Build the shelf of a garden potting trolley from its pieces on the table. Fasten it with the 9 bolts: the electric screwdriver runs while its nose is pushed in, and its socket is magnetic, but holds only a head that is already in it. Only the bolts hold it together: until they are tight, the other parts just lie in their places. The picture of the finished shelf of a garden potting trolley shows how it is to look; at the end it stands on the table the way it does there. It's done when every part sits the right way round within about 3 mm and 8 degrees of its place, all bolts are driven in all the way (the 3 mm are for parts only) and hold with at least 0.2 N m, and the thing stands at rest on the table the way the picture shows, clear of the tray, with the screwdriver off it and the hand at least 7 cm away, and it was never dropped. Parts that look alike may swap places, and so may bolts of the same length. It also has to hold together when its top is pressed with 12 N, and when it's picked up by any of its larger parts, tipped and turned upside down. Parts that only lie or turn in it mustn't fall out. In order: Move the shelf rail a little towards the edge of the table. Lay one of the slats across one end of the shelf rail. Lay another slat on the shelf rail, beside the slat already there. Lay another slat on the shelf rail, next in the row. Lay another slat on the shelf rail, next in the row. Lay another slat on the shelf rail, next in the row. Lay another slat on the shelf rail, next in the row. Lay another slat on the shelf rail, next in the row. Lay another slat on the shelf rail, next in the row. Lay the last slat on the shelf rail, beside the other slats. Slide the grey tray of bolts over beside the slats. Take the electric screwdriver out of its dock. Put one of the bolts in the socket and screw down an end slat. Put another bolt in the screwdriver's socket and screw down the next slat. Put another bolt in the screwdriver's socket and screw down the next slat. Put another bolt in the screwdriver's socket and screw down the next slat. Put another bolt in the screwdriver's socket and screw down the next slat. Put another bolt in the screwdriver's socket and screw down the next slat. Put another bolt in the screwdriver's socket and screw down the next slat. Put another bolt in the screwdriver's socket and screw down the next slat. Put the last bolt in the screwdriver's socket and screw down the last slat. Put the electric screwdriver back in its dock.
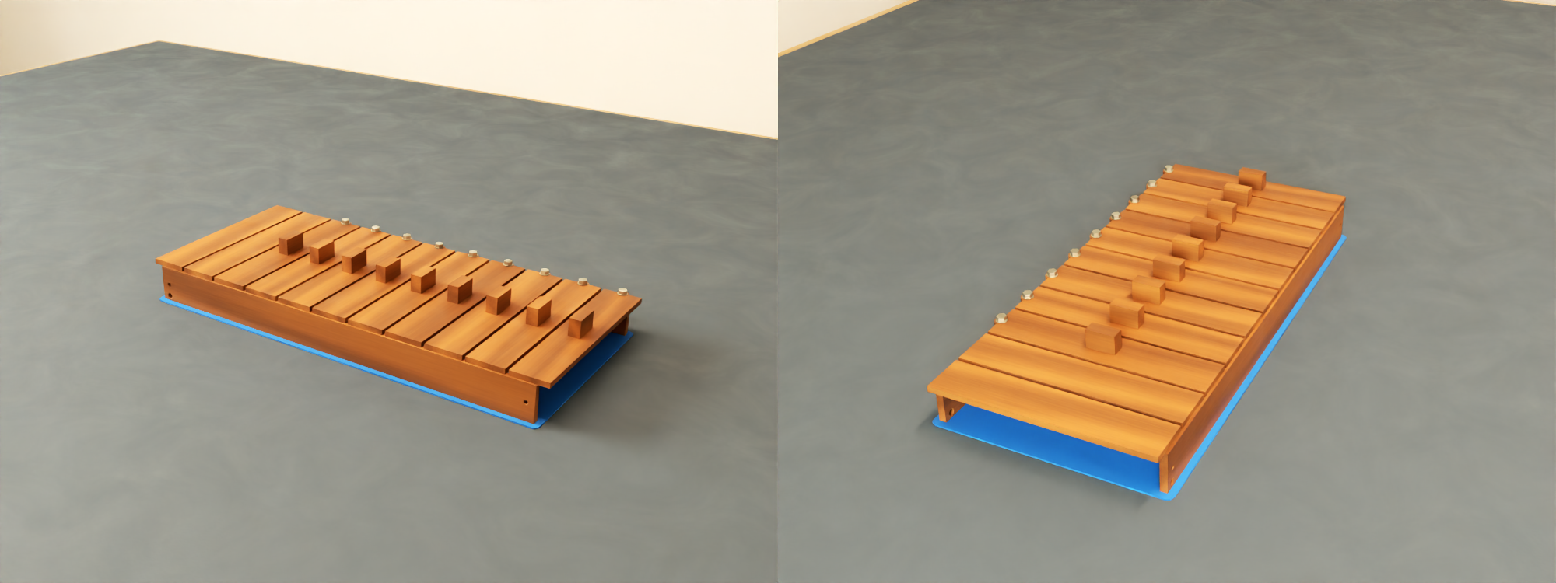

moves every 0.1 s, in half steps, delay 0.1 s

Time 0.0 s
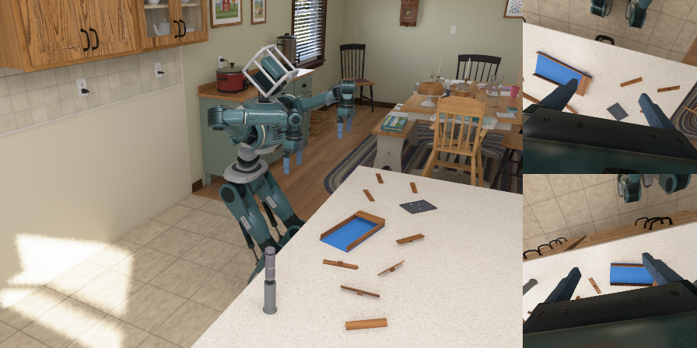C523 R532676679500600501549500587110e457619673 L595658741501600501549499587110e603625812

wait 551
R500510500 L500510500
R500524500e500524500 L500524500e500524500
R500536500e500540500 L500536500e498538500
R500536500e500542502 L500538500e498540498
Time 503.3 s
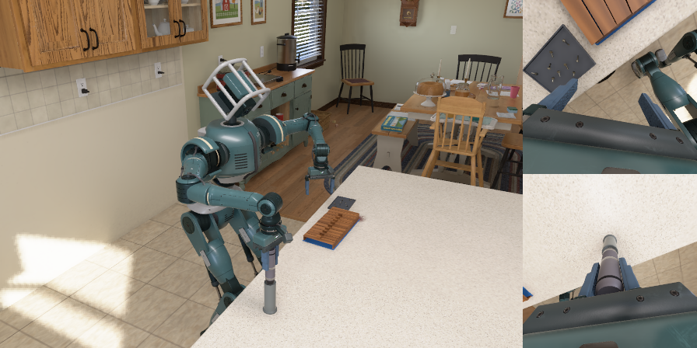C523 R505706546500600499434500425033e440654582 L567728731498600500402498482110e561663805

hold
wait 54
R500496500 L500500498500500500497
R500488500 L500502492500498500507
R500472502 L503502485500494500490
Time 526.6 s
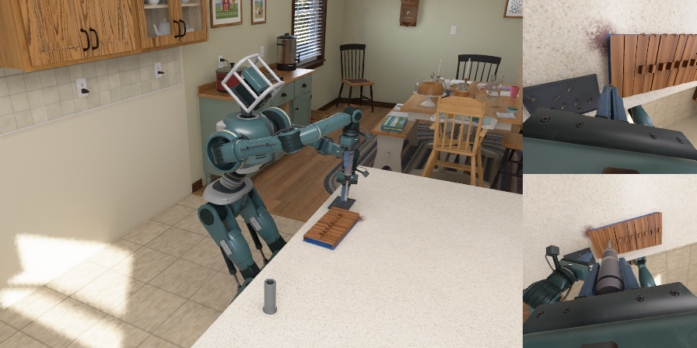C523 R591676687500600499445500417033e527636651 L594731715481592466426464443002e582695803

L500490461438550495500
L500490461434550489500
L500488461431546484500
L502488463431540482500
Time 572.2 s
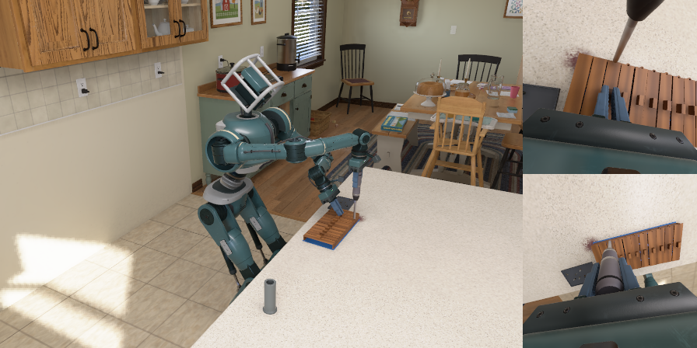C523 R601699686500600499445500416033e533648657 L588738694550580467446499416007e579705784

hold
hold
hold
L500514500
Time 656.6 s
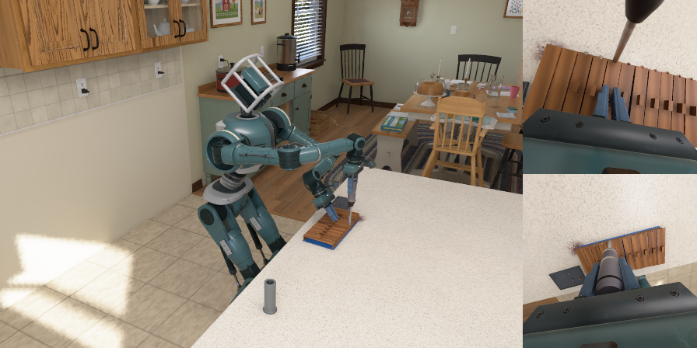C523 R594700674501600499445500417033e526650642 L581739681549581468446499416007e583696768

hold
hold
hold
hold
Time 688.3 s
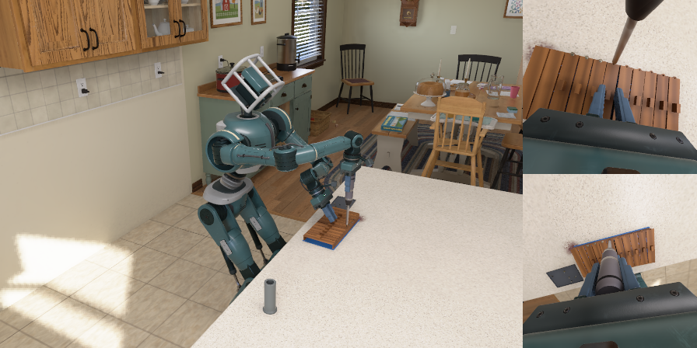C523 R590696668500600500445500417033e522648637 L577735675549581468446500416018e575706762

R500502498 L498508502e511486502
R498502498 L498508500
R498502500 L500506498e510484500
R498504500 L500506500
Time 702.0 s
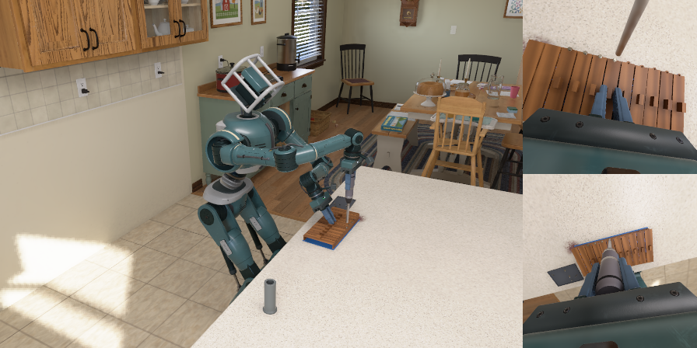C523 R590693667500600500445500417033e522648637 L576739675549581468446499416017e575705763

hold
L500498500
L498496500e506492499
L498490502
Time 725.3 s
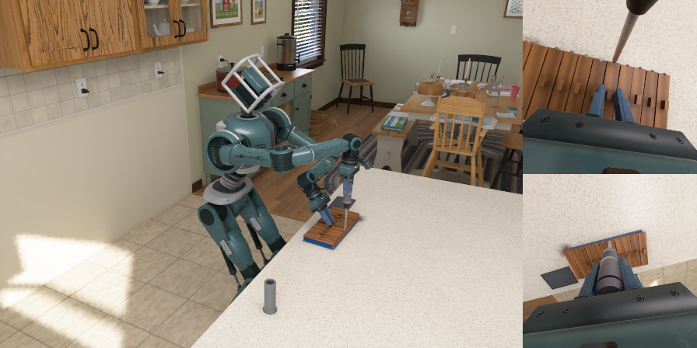C523 R587696662500600499445499417033e518648632 L573736669549581468446500416018e581692754

L498506500
R500502500 L498504500
R500502500 L500504500
hold
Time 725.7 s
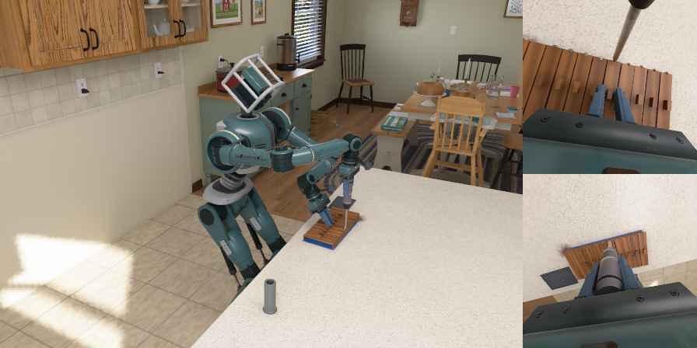C523 R587697662500600499445499417033e518648632 L573738669549581468446500416018e581692754

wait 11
R500500500
R500498500
R500496500
R500494500
R498496498
hold
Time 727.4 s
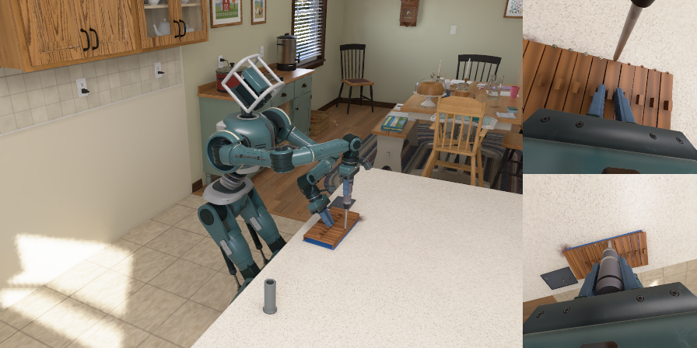C523 R587697662500600499445499417033e518648632 L573738669549581468446500416018e581692754

R500502498
R500502500
R500502500
R500500500
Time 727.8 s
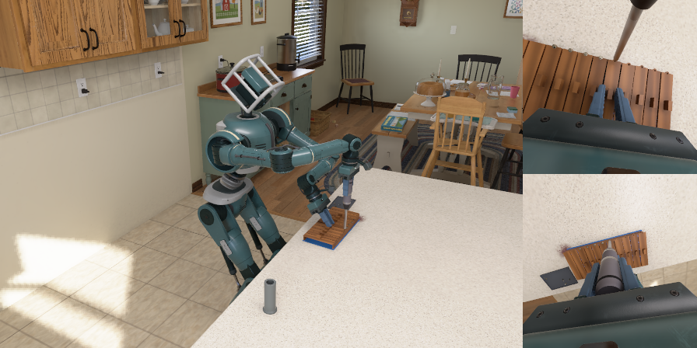C523 R587697662500600499445500417033e518648632 L573738669549581468446500416018e581692754

hold
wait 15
R500500500
R498502500
R498502500
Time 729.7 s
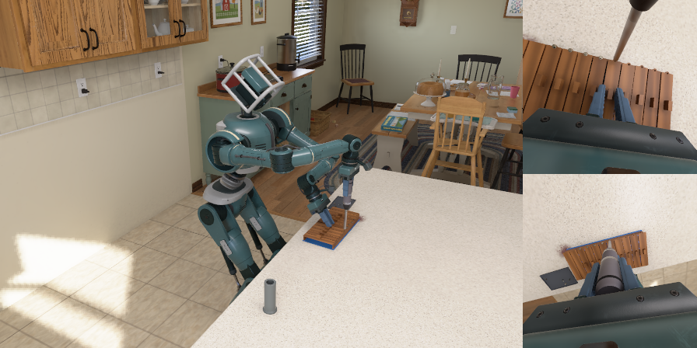C523 R587698662500600499445499417033e518648632 L573738669549581468446500416018e581692754

R498502500
hold
R500502500
R500502500
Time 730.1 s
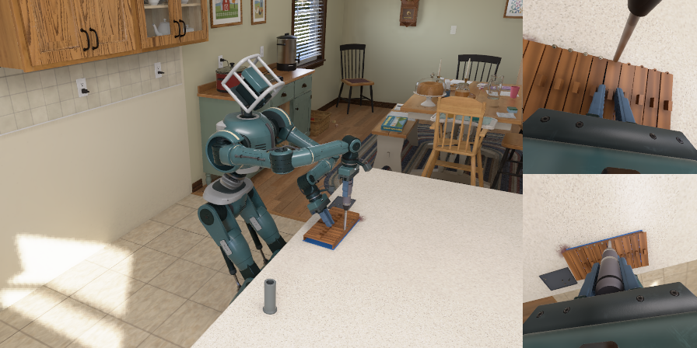C523 R586698662500600499445500417033e518649632 L573738669549581468446500416018e581692754

hold
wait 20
L500500500500500500482
R500502500
R500504500
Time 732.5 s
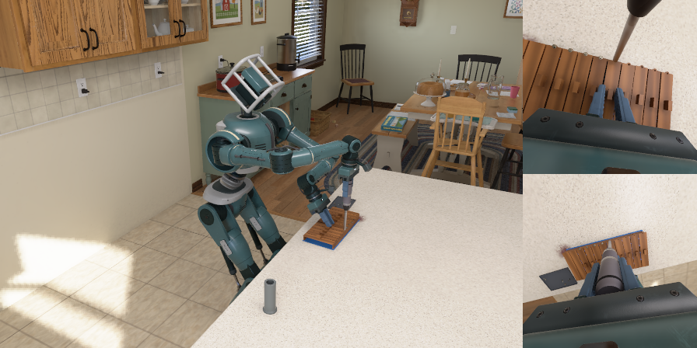C523 R586699662500600499445500417033e518649632 L573738669549581468446500416016e581692754

R500506500
L500502498
R500506500 L500506498
L500510500
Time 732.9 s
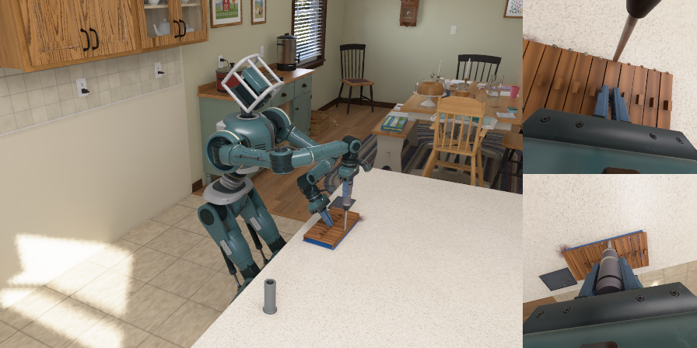C523 R586699662500600499445500417033e518649632 L573738669549581468446500416007e581692754

R500506500 L500512500
R500508500
hold
hold
R500508498
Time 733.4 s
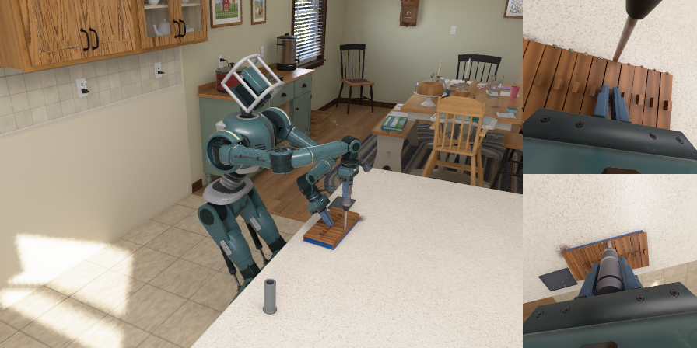C523 R586699662500600499445499417033e518649632 L573738669549581468446500416007e580693754

hold
R500510500
R500510500
hold
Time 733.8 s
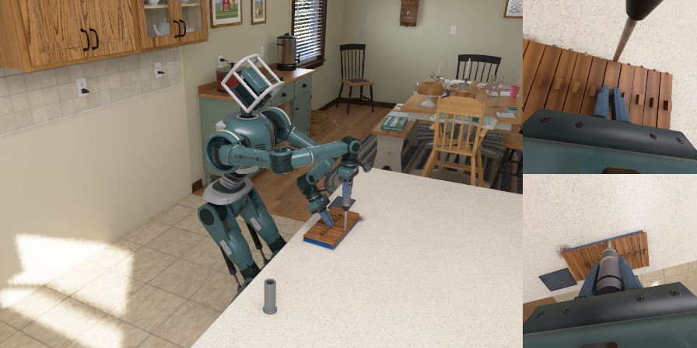C523 R586699662501600499445500417033e518649632 L573738669549581468446500416007e580693754

hold
hold
hold
L500512500
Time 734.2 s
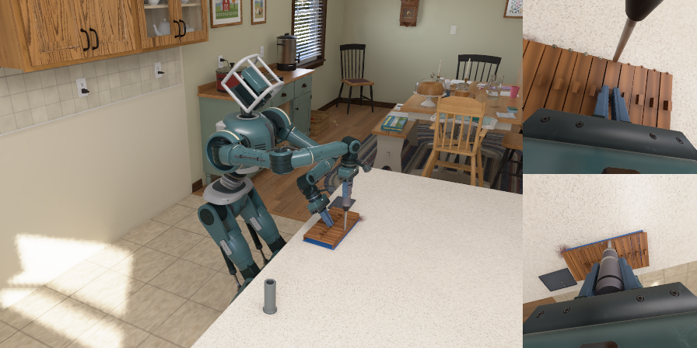C523 R586700662501600499445500417033e518649632 L573738669549581468446500416007e580693754

hold
hold
L500512500
hold
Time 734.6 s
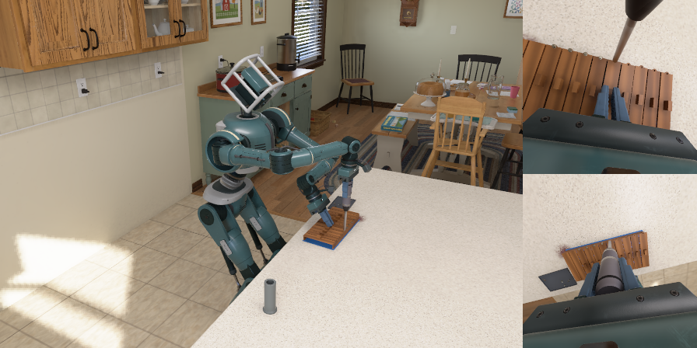C523 R586700662501600499445500417033e518649632 L573738669549581468446500416007e580693754

L500512500
R500510500
L500512500
R500508500
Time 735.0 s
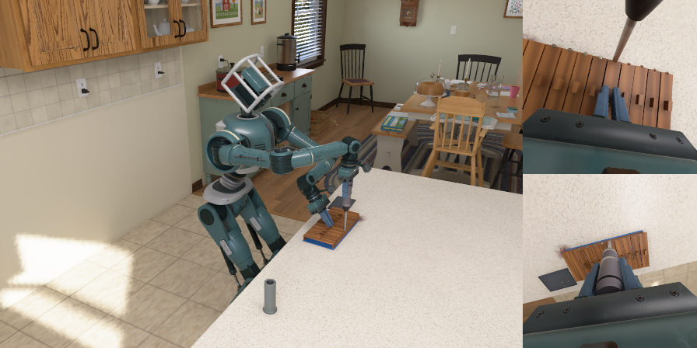C523 R586700662501600499445500417033e518650632 L573738669549581468446500416007e580693754

hold
L500512500
hold
R500508498
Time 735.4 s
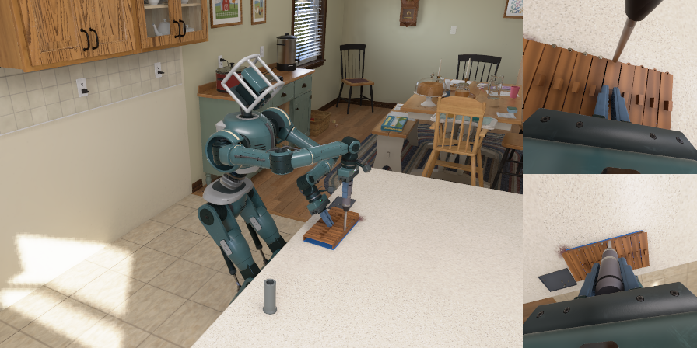C523 R586700662501600499445499417033e518650632 L573739669549581468446500416007e580693754

L500514500
hold
L500512500
hold
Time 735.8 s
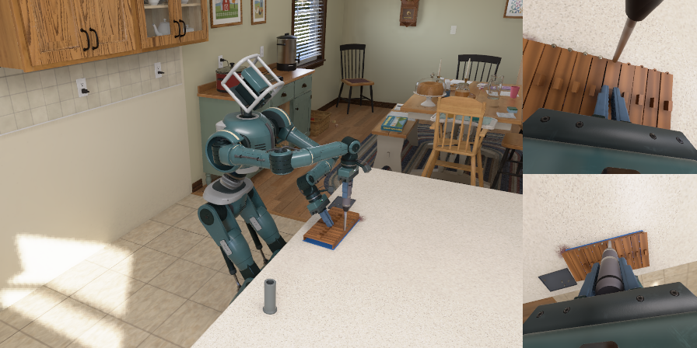C523 R586700662501600499445500417033e518650631 L573739669549581468446500416007e580693754

R500508500
hold
hold
hold
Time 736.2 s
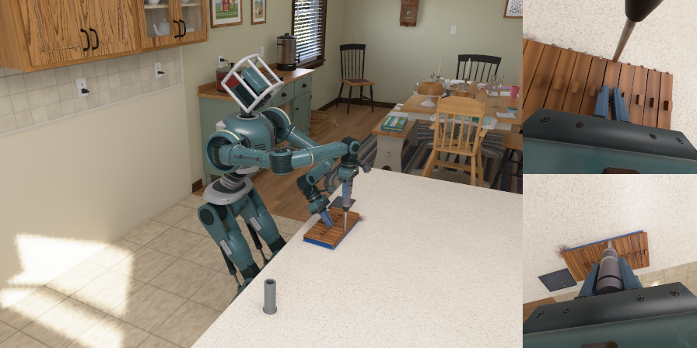C523 R586700662501600499445500417033e518650631 L573739669549581468446500416007e580693754

R500508500
hold
hold
hold
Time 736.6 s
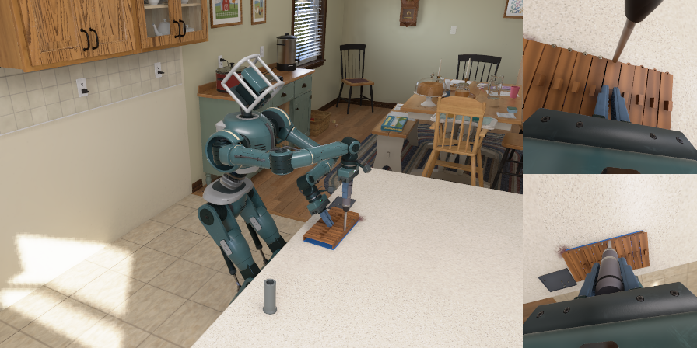C523 R586700662501600499445500417033e518650631 L573739669549581468446500416007e580693754

R500508498 L500514500
hold
hold
R500508500
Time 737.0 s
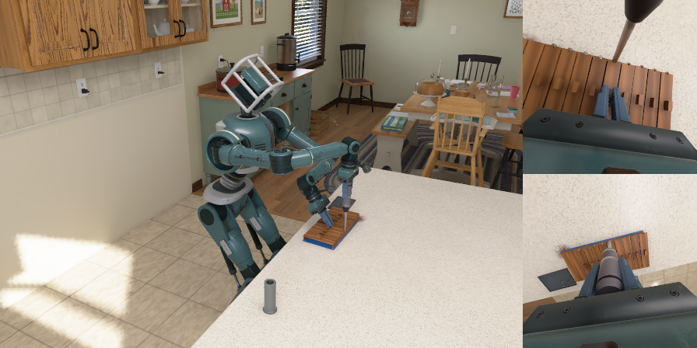C523 R586700662501600499445500416033e518650631 L573739669549581468446500416007e580693754

hold
L500512500
hold
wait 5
Re502530500 Le465568516
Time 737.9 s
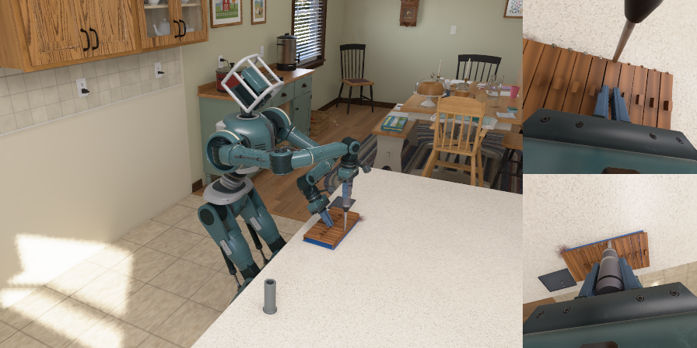C523 R586700662501600499445500417033e518650631 L573739669549581468446500416007e580693754

hold
hold
R500508498
hold
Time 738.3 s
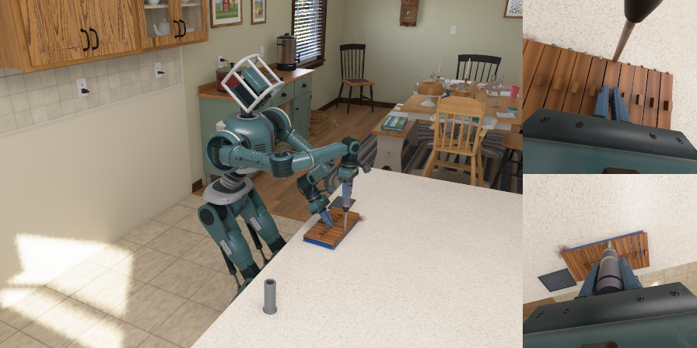C523 R586700662501600499445500417033e518653631 L573739669549581468446500416007e576701755

hold
hold
hold
hold
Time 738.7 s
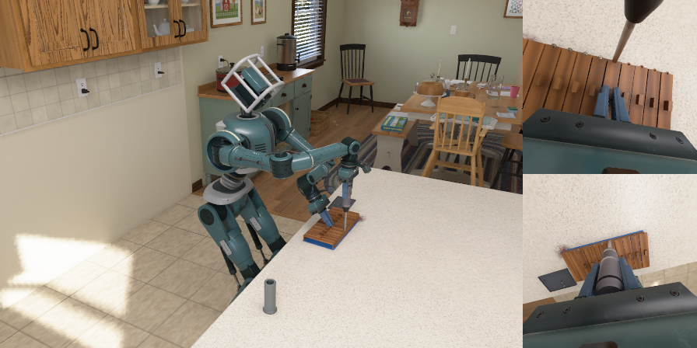C523 R586700662501600499445500417033e518653631 L573739669549581468446500416007e576701755

hold
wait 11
R502506500
R502502500
R500496500
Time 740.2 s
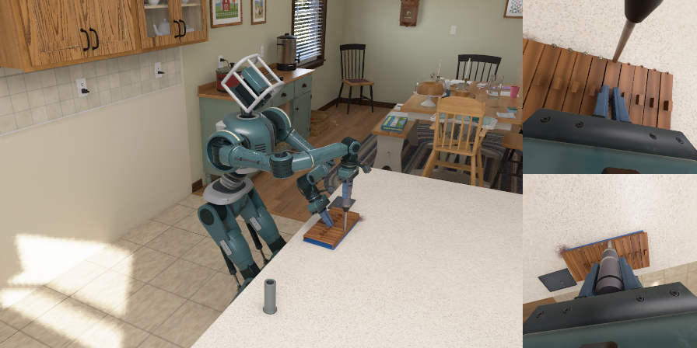C523 R586700662500600499445500417033e518653631 L573739669549581468446500416007e576701755

R500488500
R500474500
R500456500 L500512500500500502514
R500456500 L500508500500500502511
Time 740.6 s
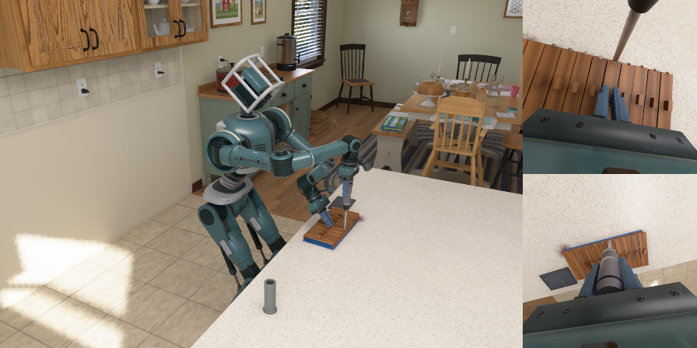C523 R586697662500600499445499417033e518652632 L573739669549581468446500416007e576701755

R500472500 L500506502e506490499
R500484500 L503502505
Le510482500
L501500504
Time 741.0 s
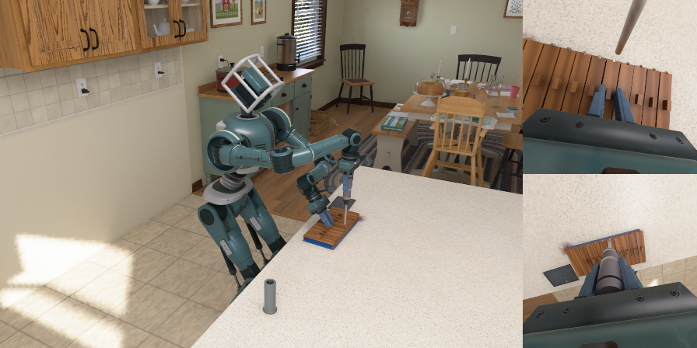C523 R586692662500600499445499417033e519649632 L573739669549581468446499416017e577700755

hold
L498496502e505490497
L498488502500500500495
L493472504e517468492
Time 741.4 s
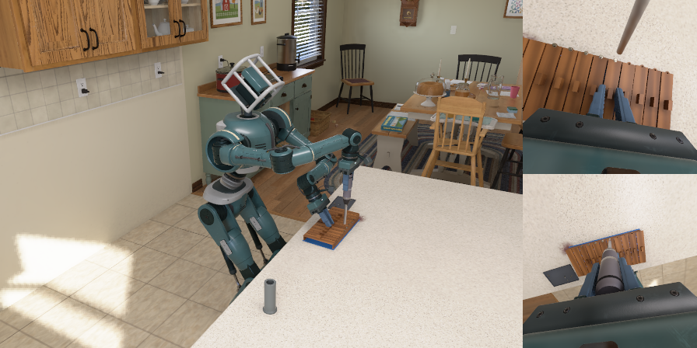C523 R586692662500600499445499417033e519649632 L573738670549581468446499416018e578697755

L485454507500500500493e524446487
L487454517509516496500e527436494
L496468529525538491500
L504486540536556486500
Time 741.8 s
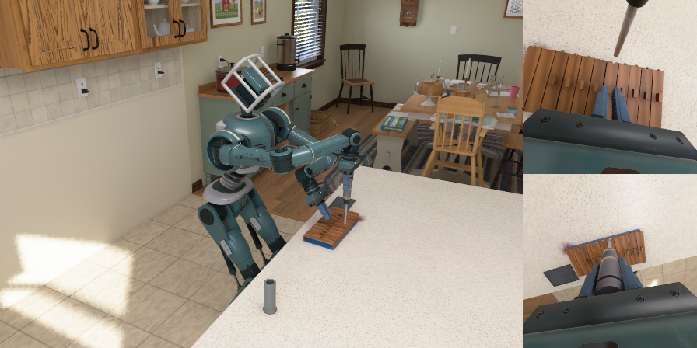C523 R586691662500600499445500417033e519649632 L571730672548582468440504420009e583688754

L509496541538562486500
L511502541538566488500
R500498500 L515504540538568488500
L515504542538572486500
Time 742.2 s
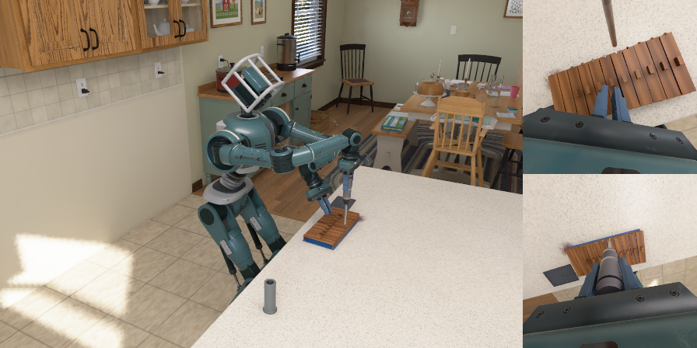C523 R586692662500600499445499417033e519649632 L572729681542586470413528459009e588678760

L515504542538574486500
L513506542536574486500
L513506542534574487500
L515506542532576487500
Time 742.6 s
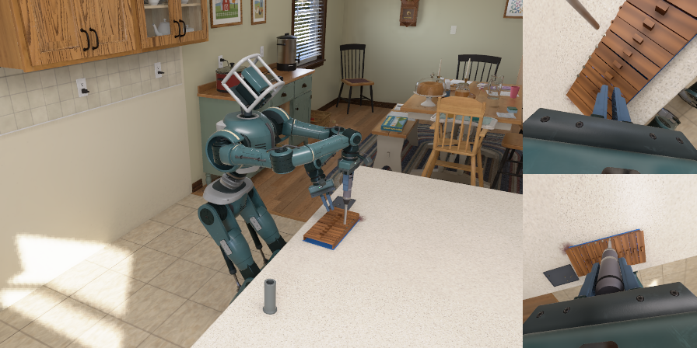C523 R586692662500600499445500417033e519649632 L576730690535590473410541517009e592670768

L515504542532576487500
L515504542530576487500e506458538
L515506540529576490500
L515506542529578490500
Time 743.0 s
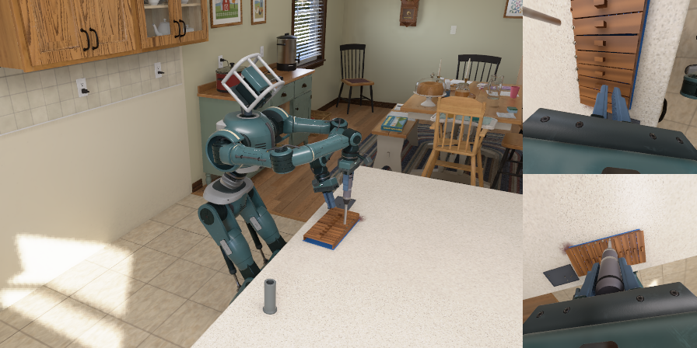C523 R586692662500600499445500417033e519648632 L579731699529592475439538569009e594662777

L513504542526578488500
L513502542524580489500
L515502542523580491500
L515504542521580492500
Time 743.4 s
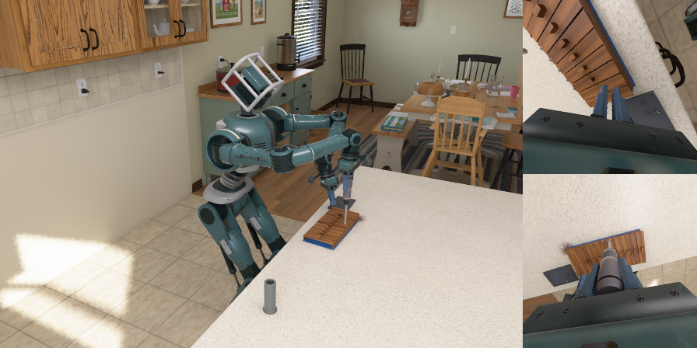C523 R586692662500600499445500417033e519648632 L582732708523595478490525596009e594655786

L513504542519580492500
L511504543519580492500
L511502543516582490500e491476535
L511504543515582493500
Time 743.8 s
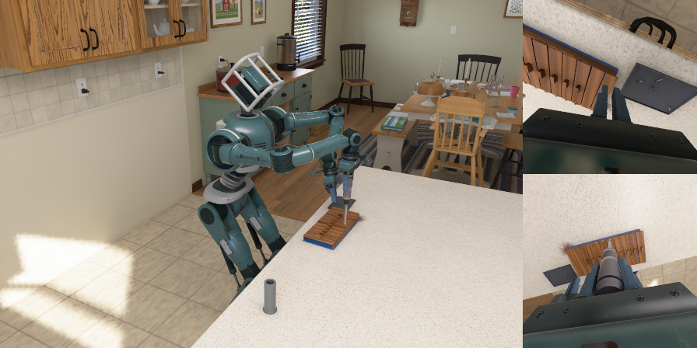C523 R586692662500600499445499417033e519648632 L585732717516597479546511588009e593651794

L513504542515582493500
L514504538513574493500
L511508534509566494500
L510514527505552497500
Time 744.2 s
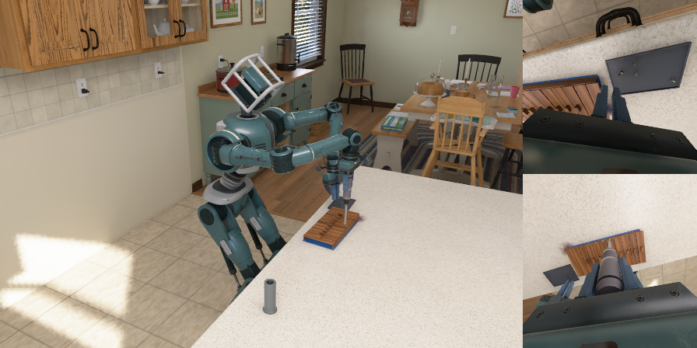C523 R586692662500600499445500417033e519649632 L588733725509598481586502551009e591648802

L508526521505540497500
L504530511503524497500
L501524504
L500514502500502500500
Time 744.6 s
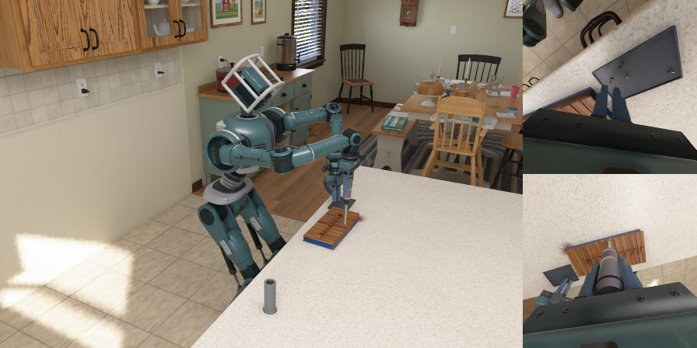C523 R586692662500600499445499417033e519649632 L589738728506598482596499528009e590650805

hold
L500500500
hold
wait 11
L500504498500502500500
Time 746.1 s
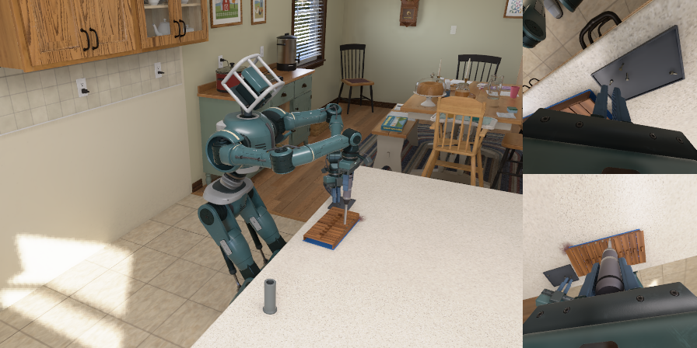C523 R586692662500600499445499417033e519649632 L589739728506598482596499528009e590651805

L501510496500508500500
L504518491500514500500e504502483
L503524487500516500500
L502524489500512500500
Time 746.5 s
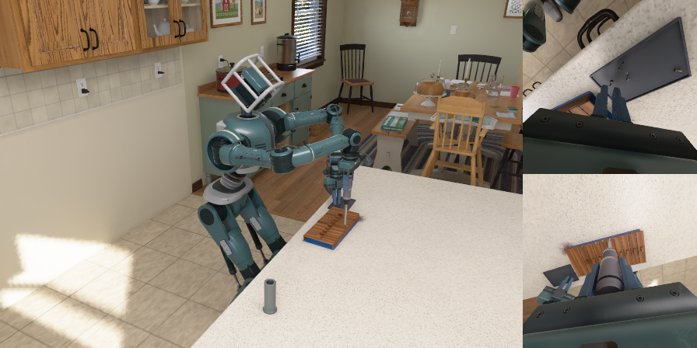C523 R586692662500600499445499417033e519649632 L590742727505598481598499522009e591651803

L499520496500508500500
L500514500
L500508500
L500504500
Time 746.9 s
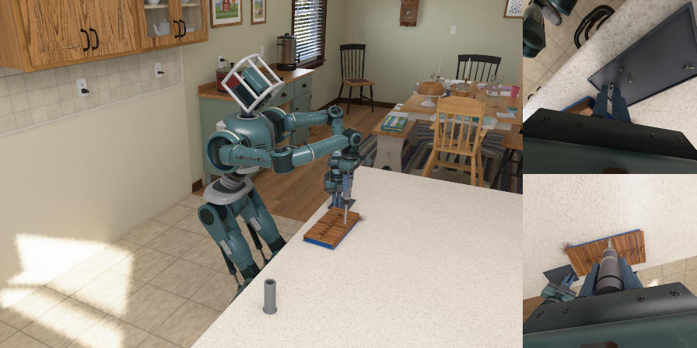C523 R586692662500600499445499417033e519649632 L590746726504598481599499517009e592653800

hold
L500500500500498500491
hold
L500500500500500500500
hold
